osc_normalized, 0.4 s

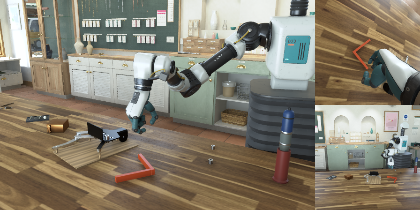R 453 -494 135, -36 26 -90, 77 -46 -44, 15, tips 17 26 107, 17 68 108, 7 43 74, -10 40 66, -21 39 59. Base. Camera 1310 -188 474, -92 -29 -27, -30 95 0

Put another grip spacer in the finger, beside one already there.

[-0.030, 0.182, -0.002, 0.063, -0.038, 0.449, 0.69, 0.000, 0.000, 0.000, 0.000, 0.000, 0.000, 0.000, 0.000, 0.000, 0.000, 0.000, 0.000, 0.000, 0.000, 0.000, 0.000, 0.000, 0.000]
